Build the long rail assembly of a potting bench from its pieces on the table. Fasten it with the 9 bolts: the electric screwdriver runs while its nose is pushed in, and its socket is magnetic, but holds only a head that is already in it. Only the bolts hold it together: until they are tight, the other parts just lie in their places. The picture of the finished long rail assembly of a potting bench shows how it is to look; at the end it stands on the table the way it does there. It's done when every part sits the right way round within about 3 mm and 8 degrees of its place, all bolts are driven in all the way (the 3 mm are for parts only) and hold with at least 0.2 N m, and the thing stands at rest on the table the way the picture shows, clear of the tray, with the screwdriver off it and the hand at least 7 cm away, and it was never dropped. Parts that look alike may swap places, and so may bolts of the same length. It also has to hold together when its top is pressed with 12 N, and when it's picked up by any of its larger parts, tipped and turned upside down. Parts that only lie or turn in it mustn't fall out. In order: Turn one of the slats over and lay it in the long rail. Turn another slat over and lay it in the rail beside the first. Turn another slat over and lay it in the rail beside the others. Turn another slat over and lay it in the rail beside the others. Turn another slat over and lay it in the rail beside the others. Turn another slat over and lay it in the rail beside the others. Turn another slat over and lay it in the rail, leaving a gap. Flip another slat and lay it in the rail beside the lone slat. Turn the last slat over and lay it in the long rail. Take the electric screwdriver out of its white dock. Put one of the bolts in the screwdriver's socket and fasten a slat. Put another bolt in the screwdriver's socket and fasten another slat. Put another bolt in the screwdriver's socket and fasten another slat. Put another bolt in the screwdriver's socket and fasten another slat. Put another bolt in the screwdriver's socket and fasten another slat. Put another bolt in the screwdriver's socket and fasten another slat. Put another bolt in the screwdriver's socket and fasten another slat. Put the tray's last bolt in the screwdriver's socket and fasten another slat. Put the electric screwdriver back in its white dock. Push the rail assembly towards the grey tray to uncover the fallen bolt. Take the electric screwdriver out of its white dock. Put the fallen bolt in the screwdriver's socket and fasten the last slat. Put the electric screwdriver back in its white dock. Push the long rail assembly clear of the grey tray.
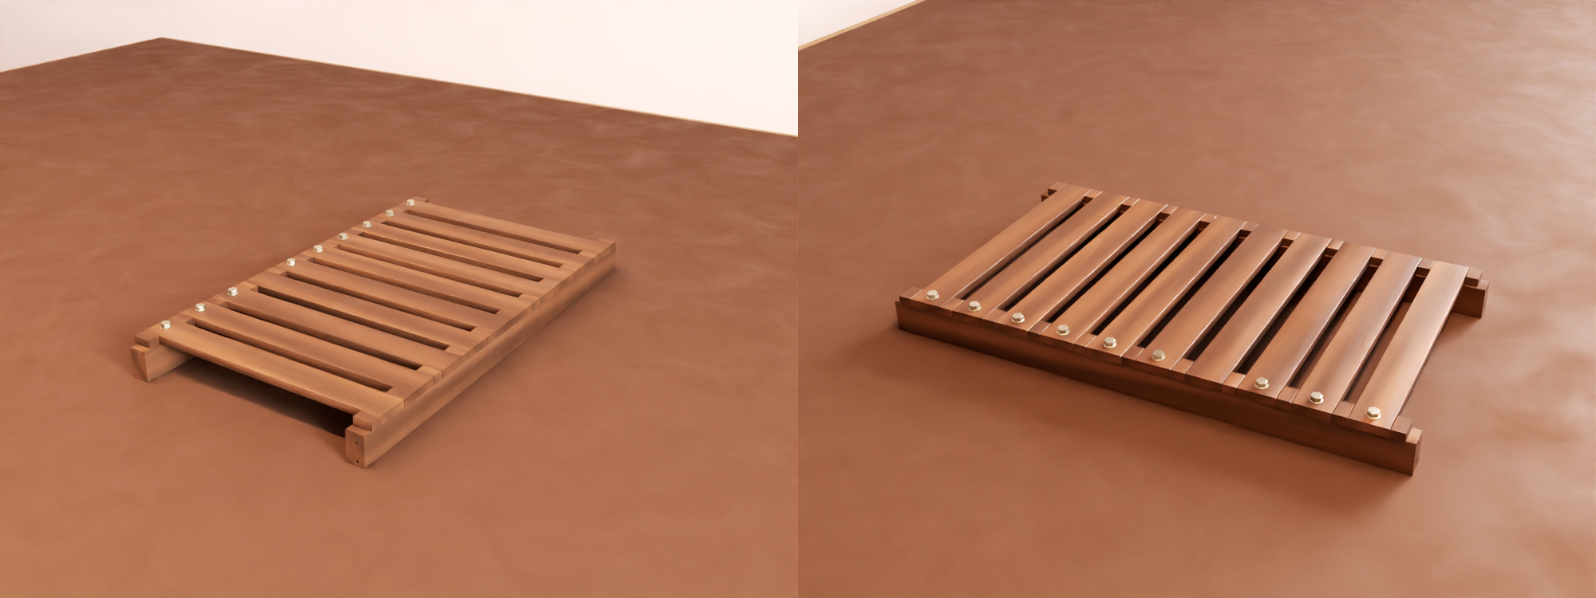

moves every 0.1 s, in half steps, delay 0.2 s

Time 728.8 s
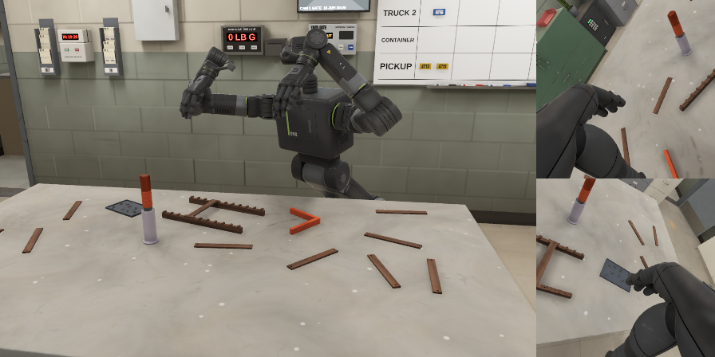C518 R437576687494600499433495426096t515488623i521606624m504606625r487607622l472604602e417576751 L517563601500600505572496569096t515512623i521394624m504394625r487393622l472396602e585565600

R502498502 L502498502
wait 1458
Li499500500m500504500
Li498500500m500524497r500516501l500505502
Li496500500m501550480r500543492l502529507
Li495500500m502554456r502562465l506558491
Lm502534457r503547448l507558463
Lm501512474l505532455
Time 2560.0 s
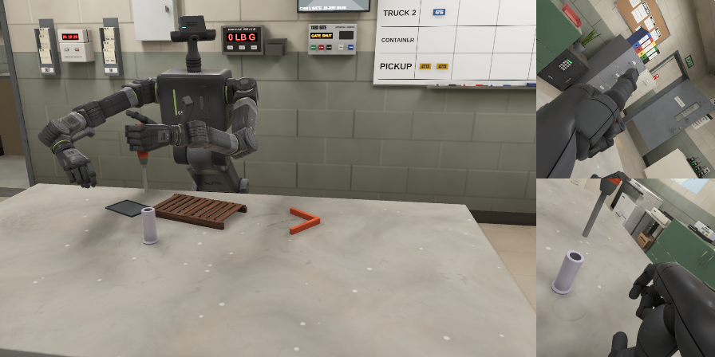C518 R358617582531593479558464427028t516517606i516577608m506543574r490540566l479539560e331576680 L390570574401489511509515598000t567406579i522458573m505464567r489465565l471455573e474600661

hold
hold
hold
hold
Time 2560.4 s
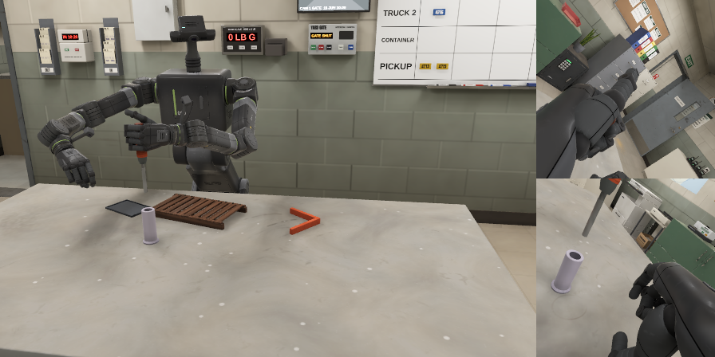C518 R358617582531593479558464427028t516517606i516577608m506543574r490540566l479539560e331576680 L389570574401489511509515598000t567406579i522458573m505464567r489465566l471455573e474600661

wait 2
L502508502
L502522502
L502536502
L504544502
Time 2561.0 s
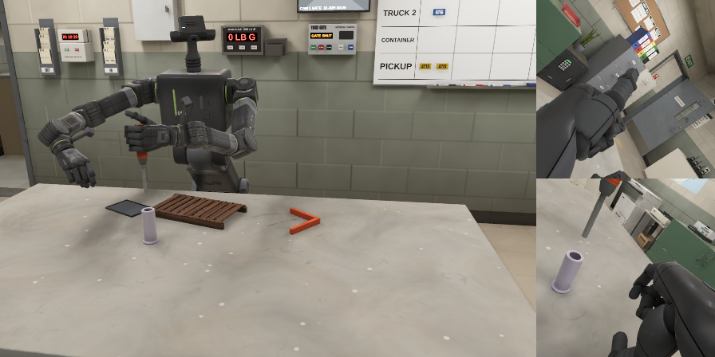C518 R358617582531593479558464427028t516517606i516577608m506543574r490540566l479539560e331576680 L389572574401489511510515598000t567406579i522458573m505464567r489465566l471455573e474600661

L504542502
L502530502
L500516502
hold
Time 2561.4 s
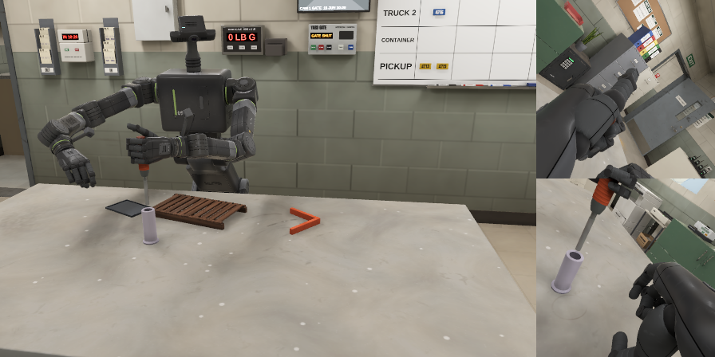C518 R358617582531593479558464427028t516517606i516577608m506543574r490540566l479539560e331576680 L390580574401489511509515598000t567406579i522458573m505464567r489465566l471455573e472605664

L502496502500498498500
L502496504
hold
hold
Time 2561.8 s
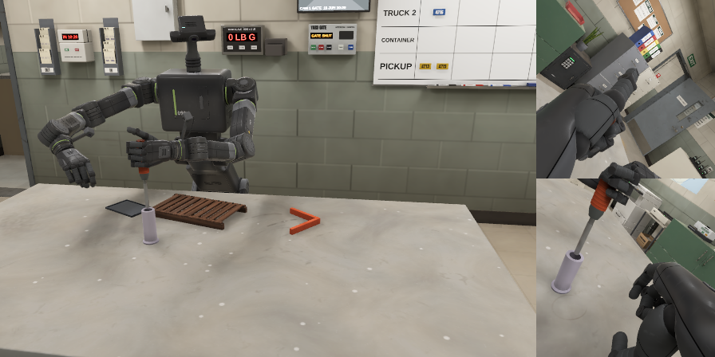C518 R358617582531593479558464427028t516517606i516577608m506543574r490540566l479539560e331576680 L390582574401489510509515599000t567406579i522458573m505464567r489465566l471455573e471605664

hold
L502498502
L502502502
L504506502
L502508502
L502508504
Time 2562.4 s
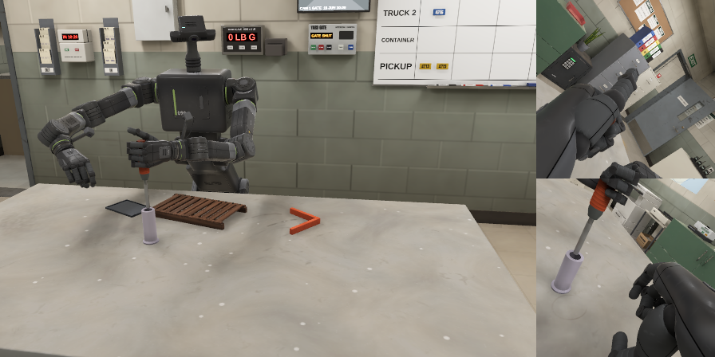C518 R358617582531593479558464427028t516517606i516577608m506543574r490540566l479539560e331576680 L390583574401489510509515599000t567406579i522458573m505464567r489465566l471455573e471606665

L502506504
L504502504
hold
hold
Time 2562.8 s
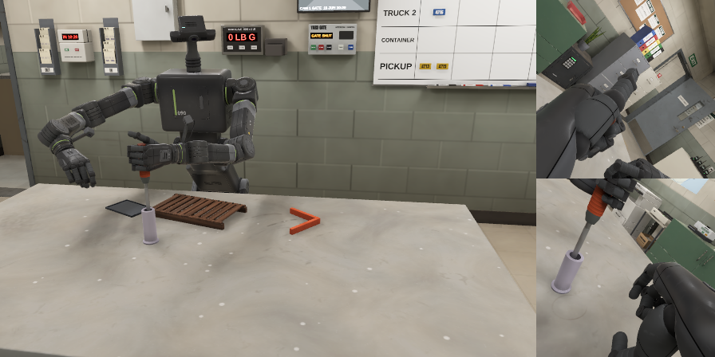C518 R358617582531593479558464427028t516517606i516577608m506543574r490540566l479539560e331576680 L390585574401489510509514599000t567406579i522458573m505464567r489465565l471455573e471607665

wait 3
L502502502
L502514502
L500528502500502500500
L500540502
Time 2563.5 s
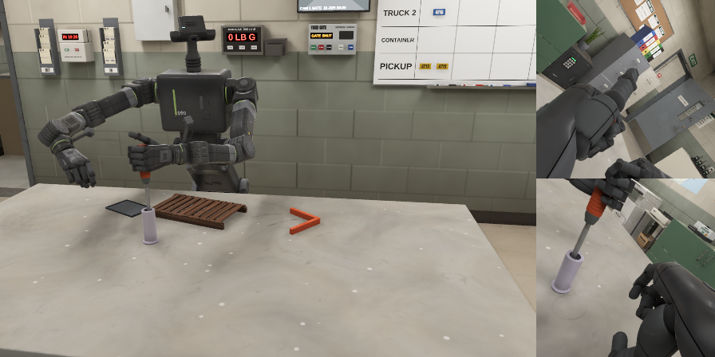C518 R358617582531593479558464427028t516517606i516577608m506543574r490540566l479539560e331576680 L390586574401489510509515599000t567406579i522458573m505464567r489465565l471455573e471607665

L500548502
L500552502
L500548502
L500540504
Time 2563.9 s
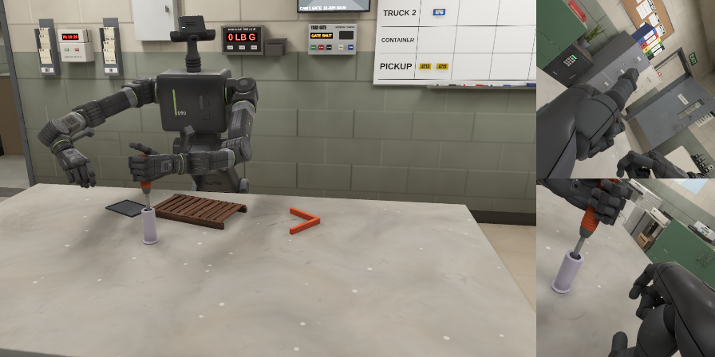C518 R358617582531593479558464427028t516517606i516577608m506543574r490540566l479539560e331576680 L390594574401489511509514599000t567406579i522458573m505464567r489465565l471455573e468609667

L502528504
hold
hold
hold
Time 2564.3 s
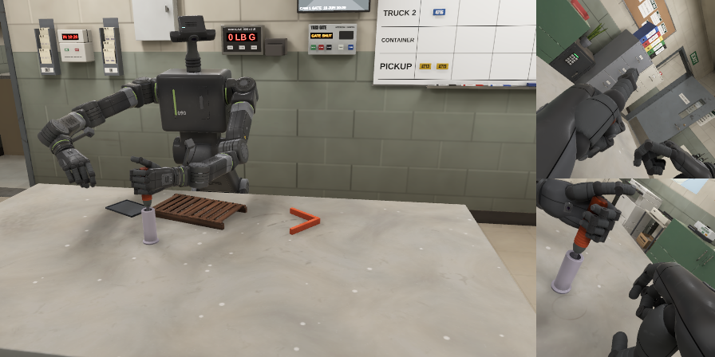C518 R358617582531593479558464427028t516517606i516577608m506543574r490540566l479539560e331576680 L390603574401489511509515598000t567406579i522458573m505464567r489465565l471455573e465611669

L502496502
hold
hold
hold
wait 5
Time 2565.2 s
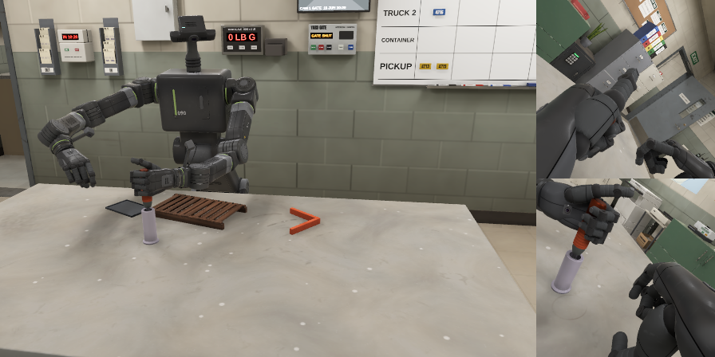C518 R358617582531593479558464427028t516517606i516577608m506543574r490540566l479539560e331576680 L390604574401489511509514599000t567406579i522458573m505464567r489465565l471455573e465611669

hold
L500498504
L497500506
L497504506
L500506504
L500508502
L502508502
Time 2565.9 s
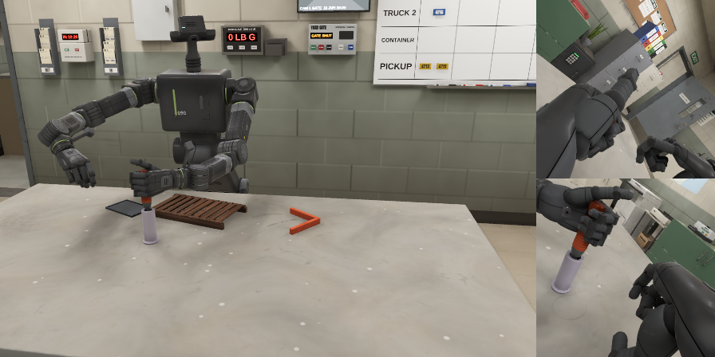C518 R358617582531593479558464427028t516517606i516577608m506543574r490540566l479539560e331576680 L389605574401489511509514599000t567406579i522458573m505464567r489465565l471455573e465611669

L502508502
L502508504
L500506504
L500508504
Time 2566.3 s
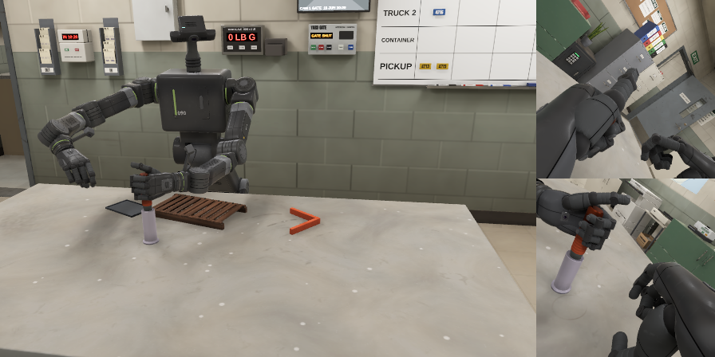C518 R358617582531593479558464427028t516517606i516577608m506543574r490540566l479539560e331576680 L389608574401489511509515598000t568406579i522458573m505464567r489465565l471455573e464611669

L502496504500500500500
L500492504
hold
hold
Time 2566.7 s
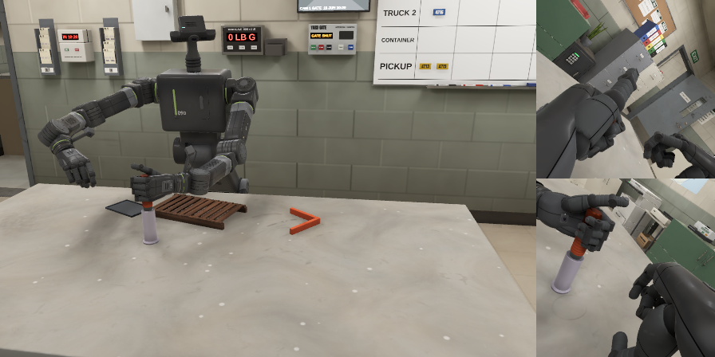C518 R358617582531593479558464427028t516517606i516577608m506543574r490540566l479539560e331576680 L390608574401490511510515598000t568406579i522458573m505464567r489465565l471455573e464611669

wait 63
Ri500499500 Lt498499501
R503498508 L500496504i500498498m500496500r500497500l500500498
R506500515500498502500t500501500i500498500 Li500495501m500492506r500493505l500500496
R509506523500496504500t500503499i500498499l500500499 Li500488511m500479524r499485518l500495502
R515508530502494504500t500506499i500495498m500500498r500500498l500500498 Lt495498500i501489508m500483515r499485513l500498497
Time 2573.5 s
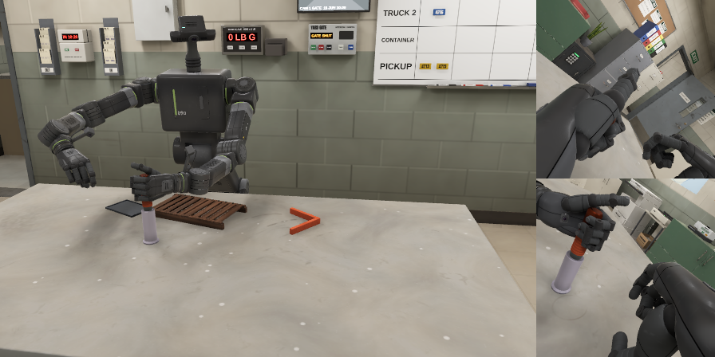C518 R358617582531593479558464427028t516517606i516577608m506543574r490540566l479539560e330577681 L390608574401489511510515598000t569407579i522458574m505464567r489465566l471455573e464611669

R518512538502494504500t501510498i501491497m501500497r500500497l500500497 Lt495497500i500487510m500481516r500483514l500496500
R521514545501492506500t501512498i502489497m501500497r500500497 Lt495497500i500481516m500483517r500479519l499488510
R522514549501492506500t502512497i502489497m500500497r500500497l500500498 Li501475520m500473524r499478521l497478517
R524514549503490506500t501510498i501491498m500500497r500500497l501500498 Li501484513m500482515r499483514l496476515
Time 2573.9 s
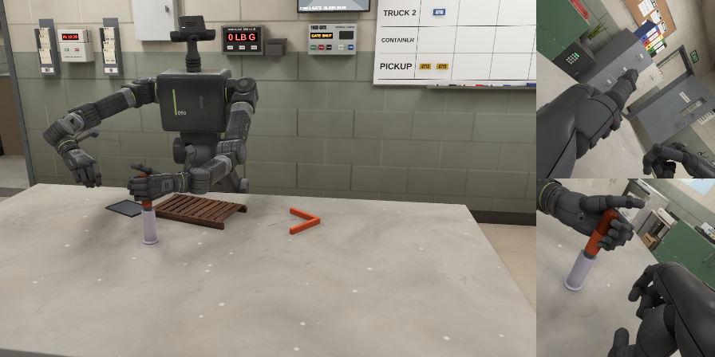C518 R361619588529594480562466429019t516523605i517571606m506543572r490540564l479539558e324579684 L390608574401489511510515598000t566405580i522445584m505444587r488449582l471452574e464611669

R524516551503490506500t500493503i499507504m500500504r500500502l500500502 L510498497t500501500i501490505m500487506r499489506l497489505
R522514551501490506500t499491503i498508504m500501504r500499503l500500504e476498517 L521500488t501501500i500495502m500494502r500493503l499499501
R522516551501490506500i499507503r500500502 L548500484
R524514549503492506500t500499501i500499501m500500502r500501502 L574502485t501500500l501502500
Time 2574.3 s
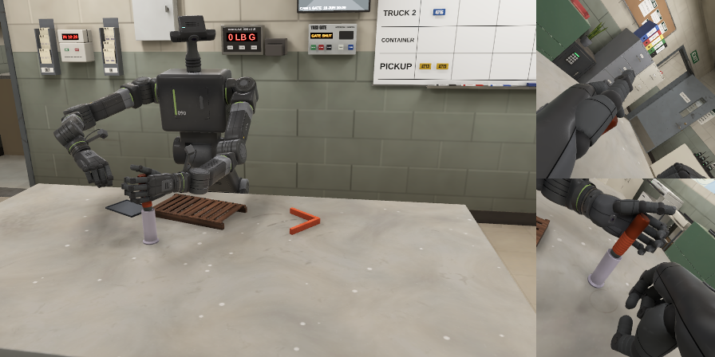C518 R365622597526595483568470433003t518534604i518562604m506543570r490540562l479539556e318580689 L390608574401489511510515598000t563403580i523423603m505421609r487426603l468428592e464611669

R526516549503492508500t500502500i500498500m500500501 L596504485t501500500
R528514550501490508500t501507498i501493498m500500498r500501499l500500498 L606502488
R526516549501490506500t501512495i502489495m500500497r500500497 L607496498
R526518549503490506500t501513495i502488495m500500497l501500497 L606490508502498502500
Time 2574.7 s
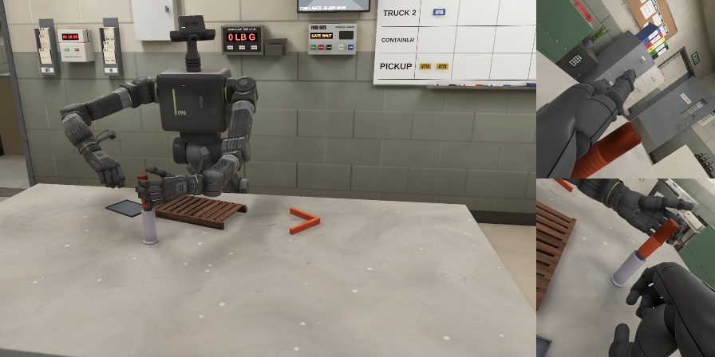C518 R369626607521597486574475437013t517527606i517567608m506543574r490540565l479540560e313580693 L403609570401489511509515598000t564404580i523419605m505416611r487422605l468431591e470609667

R524518549503492506500t501512496i502490496m500500497r500500497l501501497 L603482518500496500500
R524516549503492506500t501507498m500500497r500500497e491496507 L600476526500494500500e575530531
R524516551501490508500t500502501i500498501m500500497l500500498 L599472528
R524514551501490508500t499491504i498506505m500500505r500500505l500499504 L601472528500496502500
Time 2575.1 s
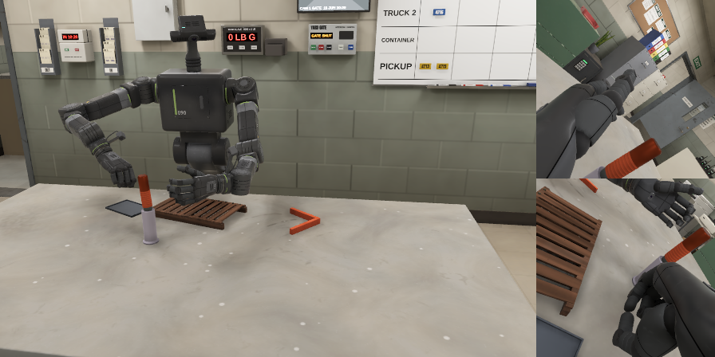C518 R374630617517598489579479442000t518541601i520554602m506544570r490540562l479540557e310581696 L425608571401489509508514599000t564404580i523419605m505416611r487422605l468431591e483612670

R524516551503490506500t499492504m500500503r500500503l500500502 L599472528500494502500
R522518549503492506500t499496503i499503503m500500505r500500505l500499504 L599470530500494500500
R522518549501492506500t500502500i500498500r500500502l500500501 L599468530500496500500
R522514551501490506500t501507497i501493497m500500499r500500499l500500499e496496502 L601468530498496500500
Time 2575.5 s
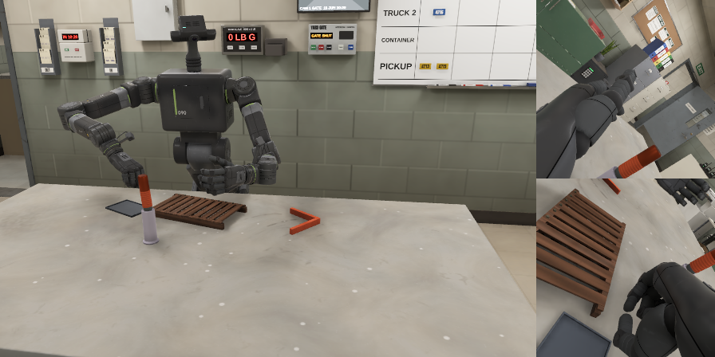C518 R379633627513599491584484447000t517536605i518558607m507543572r490540564l479540558e308580697 L447602576401489505503514599000t564404580i523419605m505416611r487422605l468431591e498617677

R522514551503490506500t502511494i502490494m500500497r500500497 L597472532500496500500
R520514549503492506500t501512494i502489494m500500497l501500497 L597474532500496500500e557490529
R519514545501492506500t501510494i502491495m500500497r500500497l501501498 L599472532500496502500
R518512538501494506500t501512494i501490495m500500497r500500497l501501498 L597472532500494502500
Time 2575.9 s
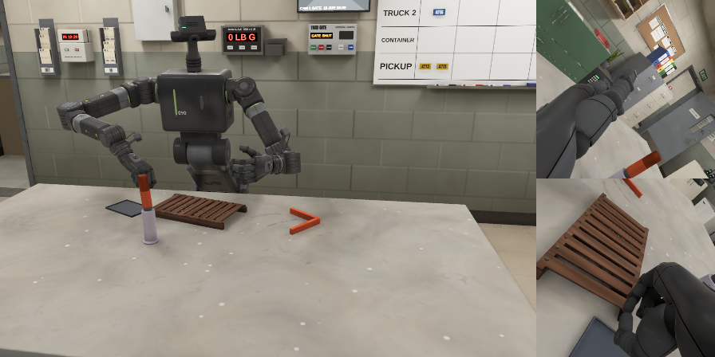C518 R383637637508599493587489453000t518541603i519553605m507543572r490540564l479540558e307580698 L468597582401489501500514599000t564404580i523419605m505416611r487422605l468431591e511617683

R513510530502494504500i501490495m500500497l500500498 L580476525500496500500
R508506521t502514492i502487493m500500497r500500497l500500498 L558480519498498500500
R503502512t503515491i503486492m500500497l500500498 L531488512
Rt503516490i503486491m500500497r499501497l500500498
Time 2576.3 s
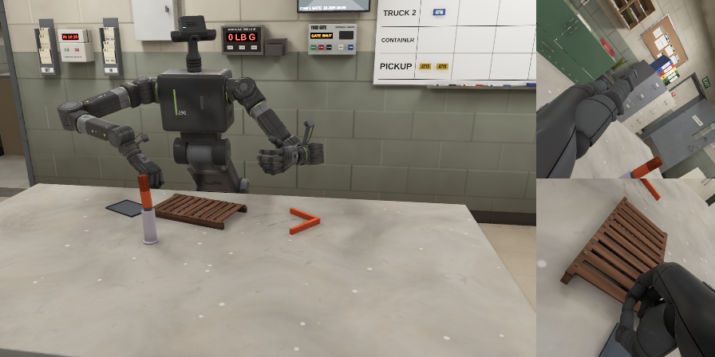C518 R387639645504600495590494457000t518542604i520552605m507543568r491540560l479540555e308580698 L487591588401489498496514599000t564404580i523419605m505416611r487422605l468431591e521614689

Ri503485490m500500497l500501498 L500496502500500500500
Rm500501498 L498496502
Rr500501499l500501499
Rt503517489m500501499r500502499l500501499
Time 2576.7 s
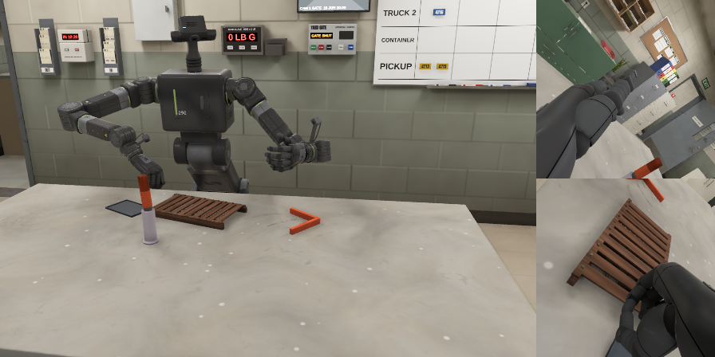C518 R387640646505600495590494457000t517542606i520552607m507544563r490541557l479541552e307581698 L491590589401489497496515599000t564404580i523419605m505416611r487422605l468431591e522613689

hold
hold
Rt503517488i503484489
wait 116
R498506502t503515490i503486491
R498522500500498502500t502513492i502488493
R496540500t502512493i502489494
R496550500t502511493i502490494
